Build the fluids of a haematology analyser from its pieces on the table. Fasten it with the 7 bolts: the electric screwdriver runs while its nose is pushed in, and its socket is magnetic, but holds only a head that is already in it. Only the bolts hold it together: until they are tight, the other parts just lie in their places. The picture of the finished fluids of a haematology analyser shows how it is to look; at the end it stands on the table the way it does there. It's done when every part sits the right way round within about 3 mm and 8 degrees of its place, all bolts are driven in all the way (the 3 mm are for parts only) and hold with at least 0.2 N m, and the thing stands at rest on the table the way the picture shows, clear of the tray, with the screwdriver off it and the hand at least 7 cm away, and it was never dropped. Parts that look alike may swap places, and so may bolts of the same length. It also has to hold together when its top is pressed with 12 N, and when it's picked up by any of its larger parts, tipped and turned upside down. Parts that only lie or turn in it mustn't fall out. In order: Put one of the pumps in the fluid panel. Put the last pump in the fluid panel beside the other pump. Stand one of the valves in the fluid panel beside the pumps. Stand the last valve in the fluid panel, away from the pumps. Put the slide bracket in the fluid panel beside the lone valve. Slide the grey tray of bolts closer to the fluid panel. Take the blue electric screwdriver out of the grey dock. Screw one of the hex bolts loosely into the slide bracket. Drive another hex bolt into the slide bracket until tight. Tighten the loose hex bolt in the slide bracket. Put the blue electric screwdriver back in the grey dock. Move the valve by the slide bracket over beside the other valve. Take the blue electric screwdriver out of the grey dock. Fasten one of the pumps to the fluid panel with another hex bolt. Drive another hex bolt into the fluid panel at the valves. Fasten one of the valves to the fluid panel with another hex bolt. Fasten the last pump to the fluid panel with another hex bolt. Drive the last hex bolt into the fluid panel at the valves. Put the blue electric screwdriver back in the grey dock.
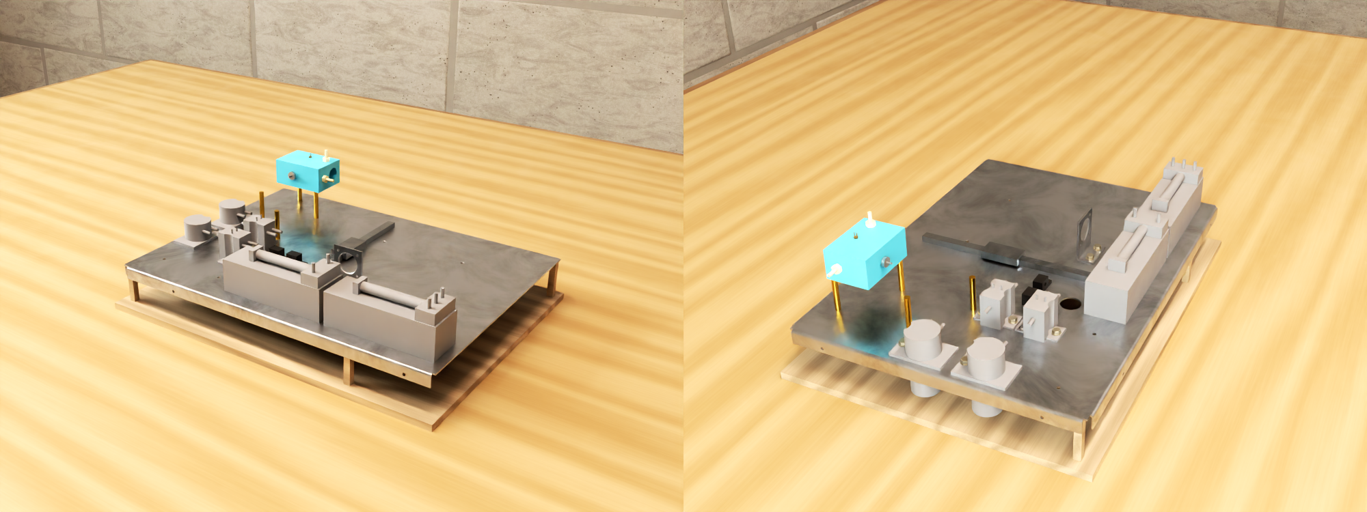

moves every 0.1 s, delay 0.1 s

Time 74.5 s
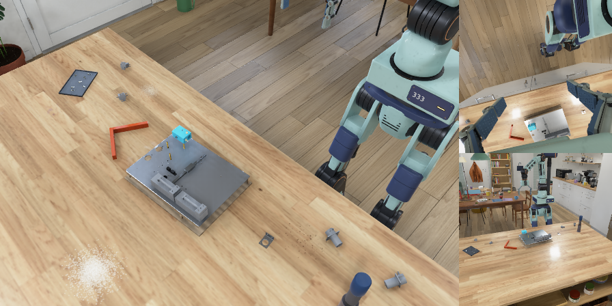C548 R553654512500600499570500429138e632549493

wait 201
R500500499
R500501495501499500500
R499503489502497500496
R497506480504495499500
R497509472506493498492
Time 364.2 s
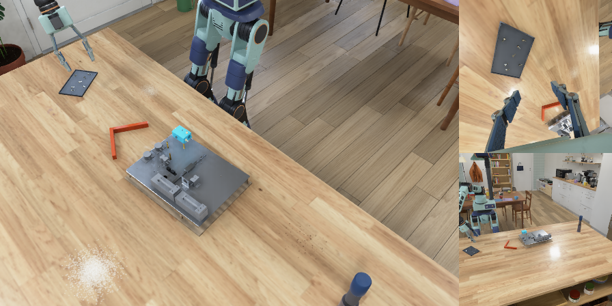C548 R362719548529593475591482538091e412610594

R486511511515521507531
R487512511514521508500
R487512510513521509500
R488511509511519509500
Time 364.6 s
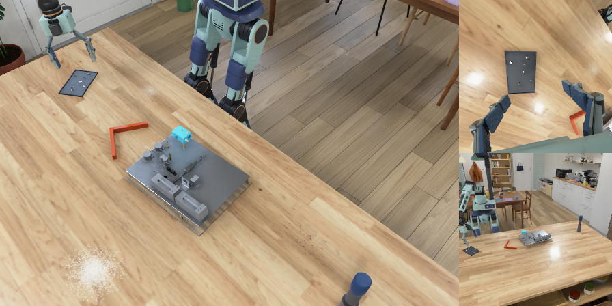C548 R356724552512599489599488503122e418609586

R490509508509516508500
R492507507507513506500
R495505505505509504500
R498503503503505503500
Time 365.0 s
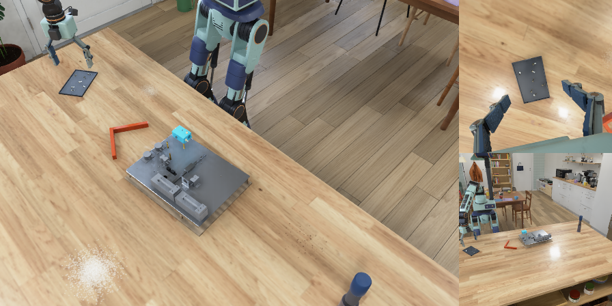C548 R352727556502600498598498482122e421610581

R500501501
hold
hold
hold
hold
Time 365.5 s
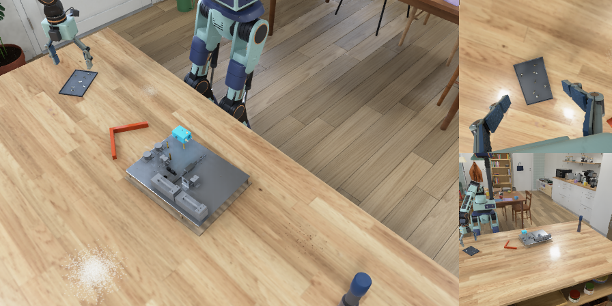C548 R352728556500600499598499481122e422610580

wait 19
R500501500500500500503
R499503500
R499507500500500500492
R499514500
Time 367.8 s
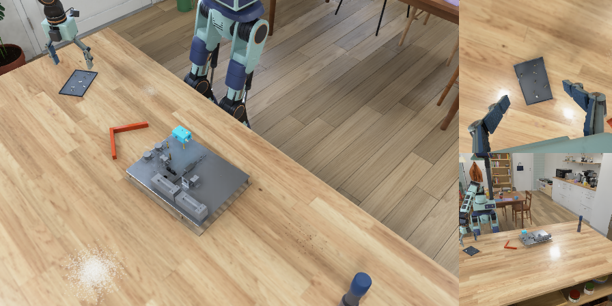C548 R352729556500600499598499481125e422611580

R498521500500500500491e497517496
R498526500500499500500
R498528500
R499524500
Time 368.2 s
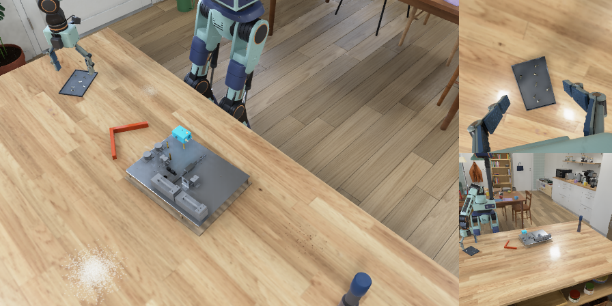C548 R351738556501600500598499482121e420619579

R499518500500500501493
R499512500
R499509499
R500505500
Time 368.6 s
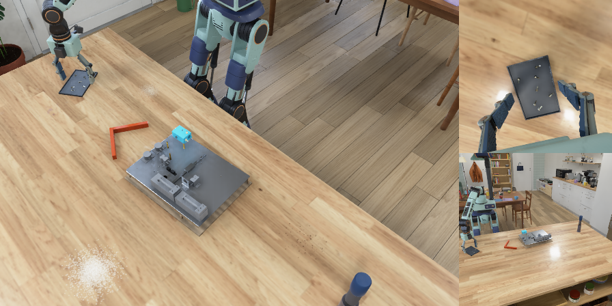C548 R351745556500600500598500482108e418624579

hold
hold
R500500499500500500472
hold
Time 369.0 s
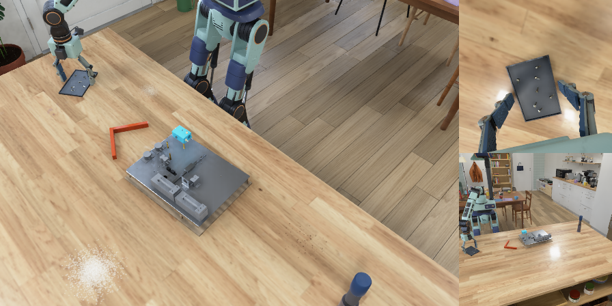C548 R351746556500600500598500482108e418624579

hold
hold
hold
hold
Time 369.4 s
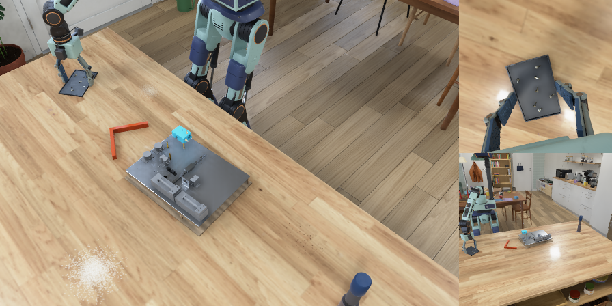C548 R351746556500600500598500482096e418624579

hold
hold
hold
hold
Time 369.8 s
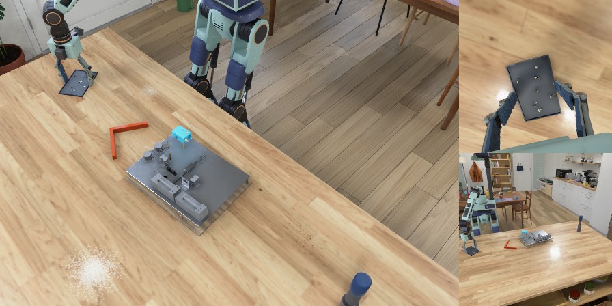C548 R351746556500600500598500482095e419624578

hold
hold
hold
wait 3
R500499500
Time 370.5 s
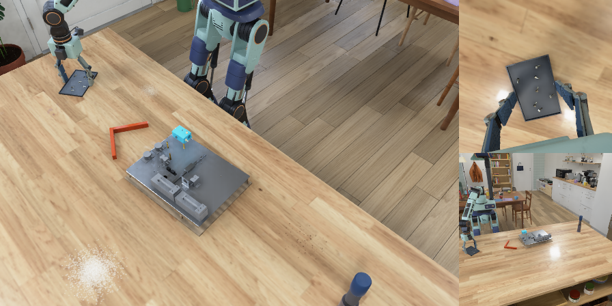C548 R351746556500600500598500482095e418624579

R500497500
R500495500
R500492500
R502491499
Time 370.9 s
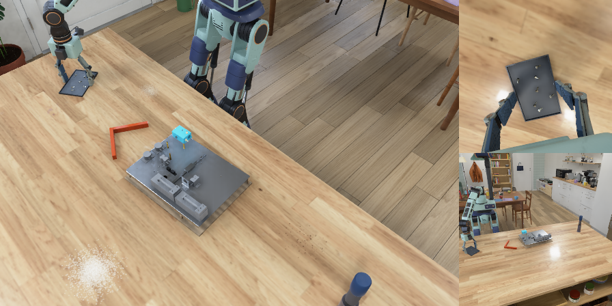C548 R351746556500600500598500482095e419623579

R506492497
R512492495
R517492494
R522494492
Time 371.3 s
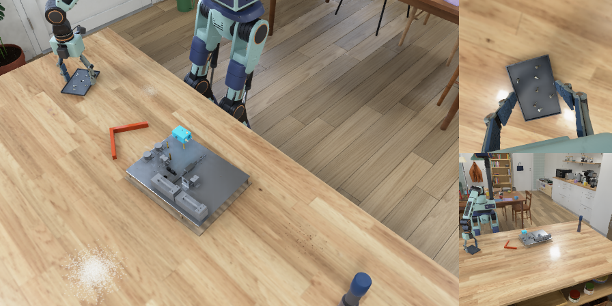C548 R356744554500600500598500482095e421619577

R527497491
R532497490
R534497490
R535497489500500499500
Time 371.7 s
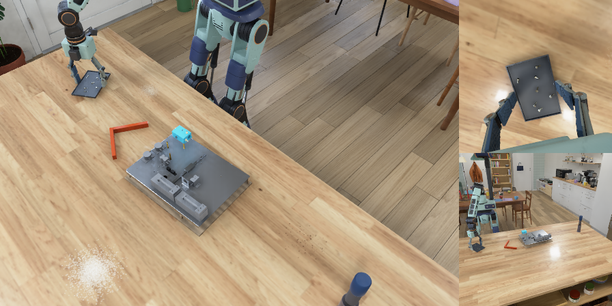C548 R369744550500600500598500482095e428612572

R535497489e519487488
R536496488
R537496489
R536496489
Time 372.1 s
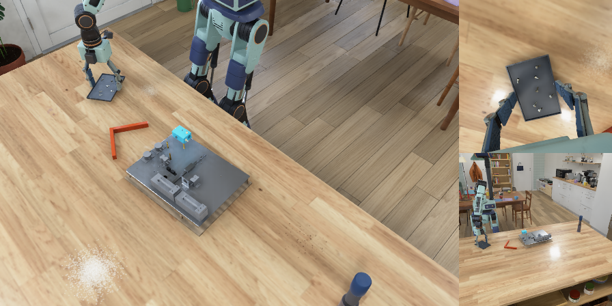C548 R385743545500600500598500482095e437606568

R535497489
R535497488
R534497489
R532497489
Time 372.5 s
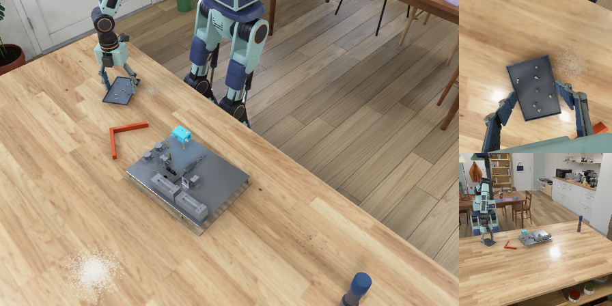C548 R400743540500600500598500481095e445601564

R529497490
R527497491
R522497493
R518498495
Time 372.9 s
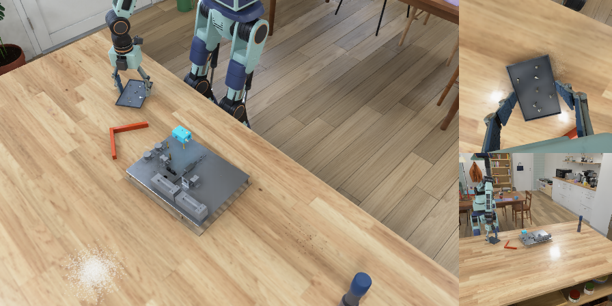C548 R412743536500600500598500481095e452599562

R512498497e509500496
R507499498
R503500499
R502501500
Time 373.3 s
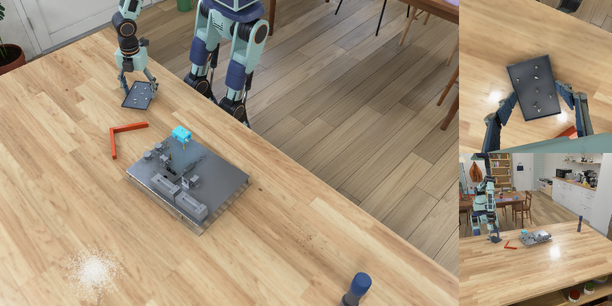C548 R415744535501600500598499481095e454599561

R500501500
R500501500
R500500499
R500499500
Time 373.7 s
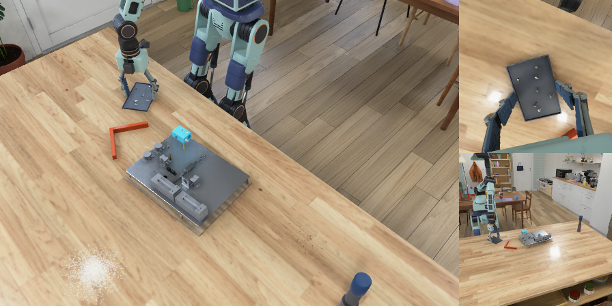C548 R416746535501600500598499482095e454601560

R500499500
hold
R500497500500500500500
hold
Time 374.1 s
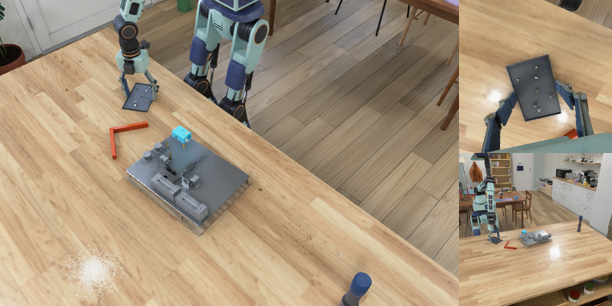C548 R415746535500600500598500482095e454601560

hold
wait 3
R500500500500500500517
hold
hold
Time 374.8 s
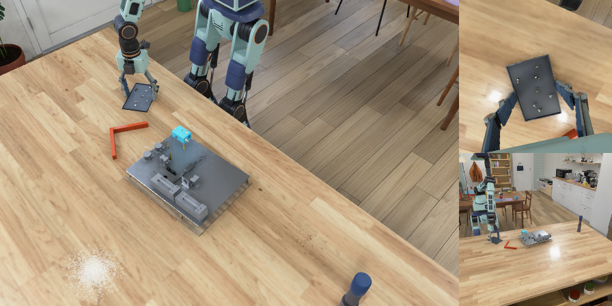C548 R415746535500600500598500482108e454601560

hold
hold
hold
hold
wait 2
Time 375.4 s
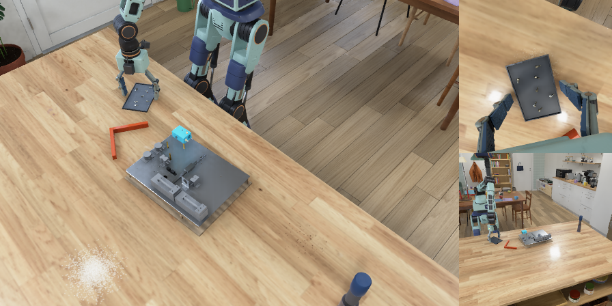C548 R415746535500600500598500482113e454601560

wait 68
R500497500
R500493500
R500484500
R500476499
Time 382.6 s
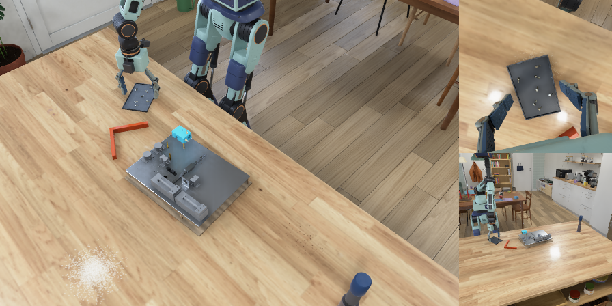C548 R415744535500600500598500482112e454600560

R500468499
R500463500
R500459501
R499458501e516475512
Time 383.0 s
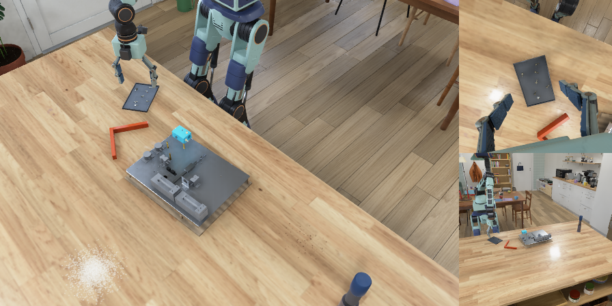C548 R415727535500600499598500482112e460587566

R499462500
R500469499
R500479500
R500487500
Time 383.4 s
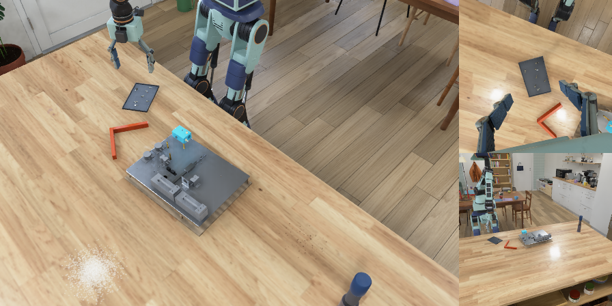C548 R415713535500600499598500482112e465580571

R500494500
R500498499
hold
hold
hold
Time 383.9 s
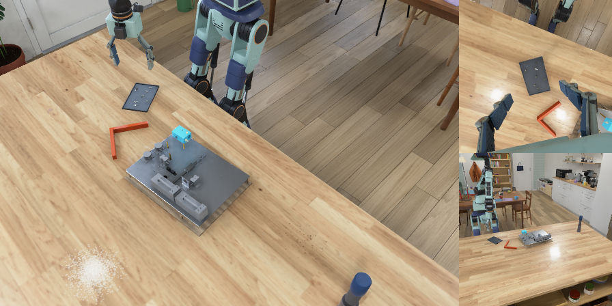C548 R415711535500600500598500482113e465579571

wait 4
B500502500
B501505500
B501508500
B501511500
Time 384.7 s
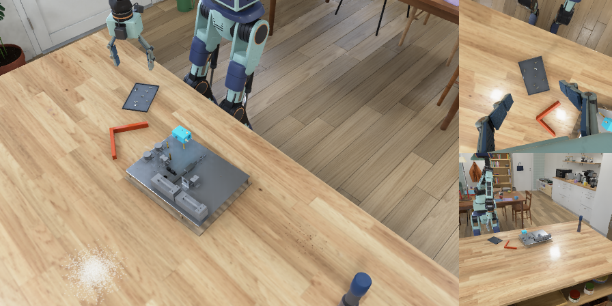C548 R416711533500600500598499482112e466579569

B501514500
B502516500
B502518500
B502520500
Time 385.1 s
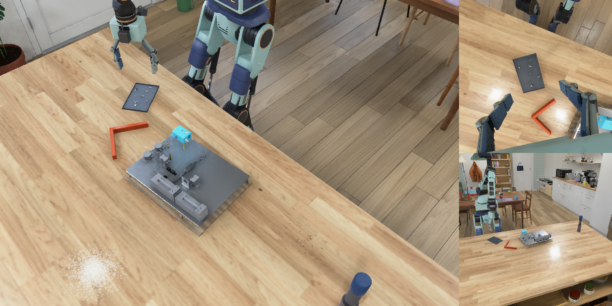C548 R421711528500600500598499482112e471579564

B502523500
B502525500
B503527500
B503529500
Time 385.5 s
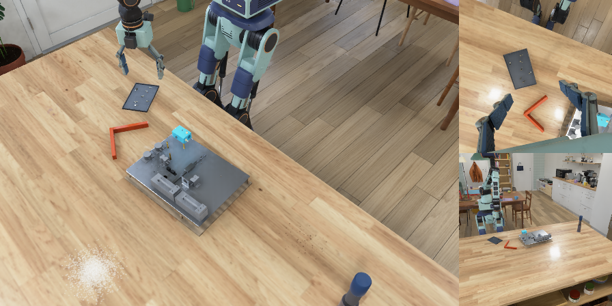C548 R428711519500600500598500482112e477579556

B503530500
B503532500
B503534501
B503535501
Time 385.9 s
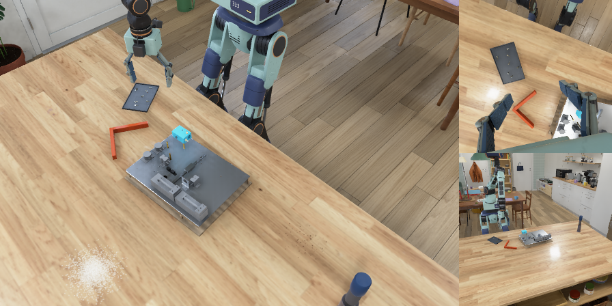C548 R436711508500600500598500482112e486579545

B504536500
B504537500
B504538500
B504539500
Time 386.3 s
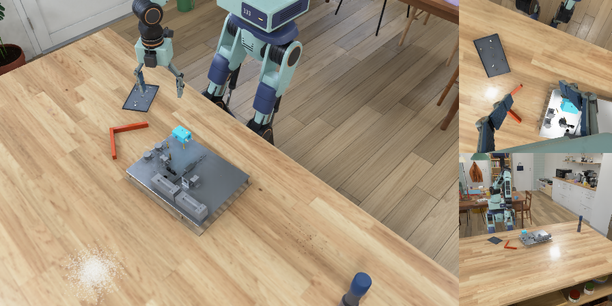C548 R447711495500600500598500482113e497579532

B504540500
B504539500
B504540500
B504540500
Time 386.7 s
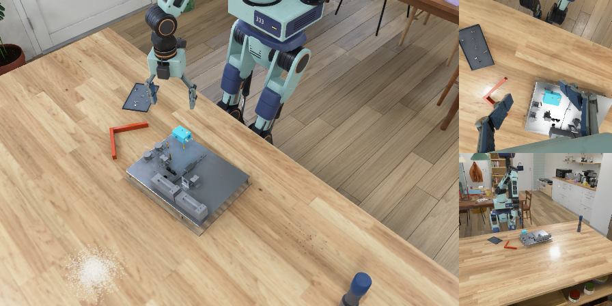C548 R457711482500600500598500482112e508579518

B504539500
B504539500
B504539500
B504538501
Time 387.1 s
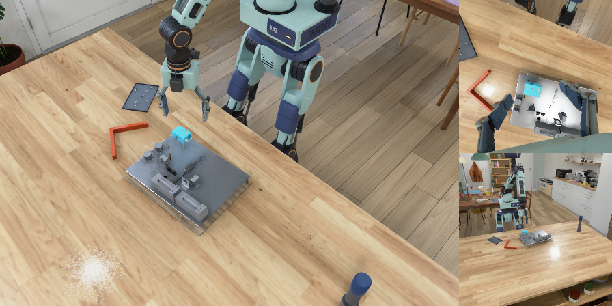C548 R468711468500600500598500482112e518579505

B503537501
B503536500
B503534500
B504532500
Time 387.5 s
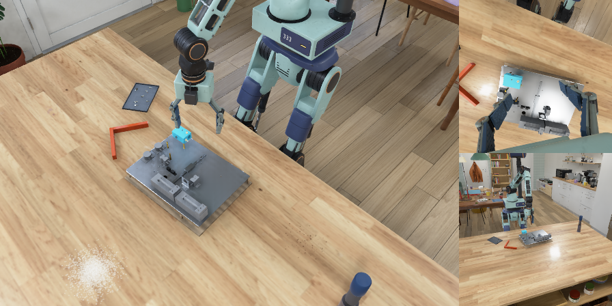C548 R479711456500600500598500482112e528579492

B504531500
B503530500
B502528500
B502525500
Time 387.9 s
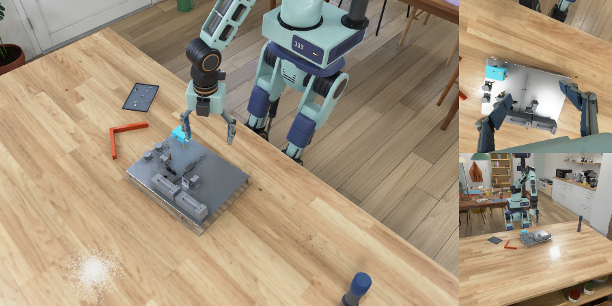C548 R487711445500600500598500482112e537579482

B503523500
B503521500
B502519500
B501517500
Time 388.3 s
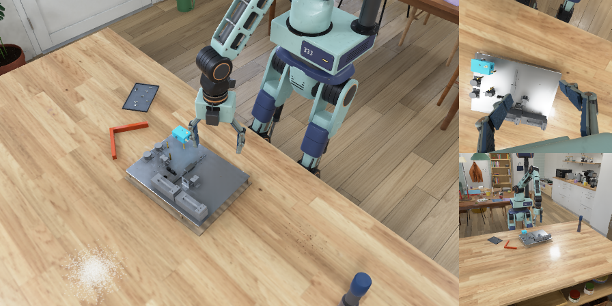C548 R492711438500600500598500482112e542579475

B501514500
B501511500
B501508500
B501506500
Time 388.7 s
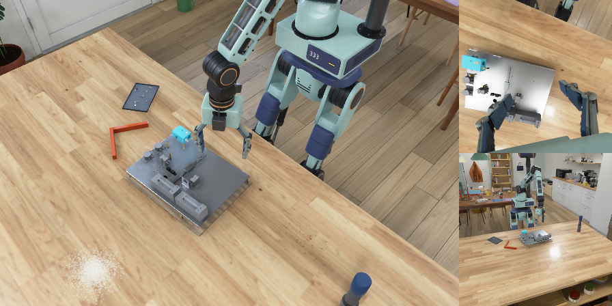C548 R496711434500600500598500482112e546579471

hold
hold
hold
hold
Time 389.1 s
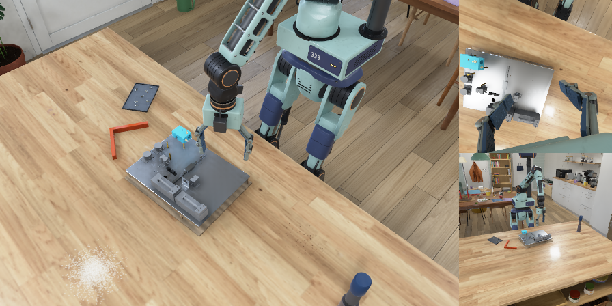C548 R496711434500600500598500482112e546579470

hold
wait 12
R500500500500500500503
R502500497499499499503
R505500493498498498494
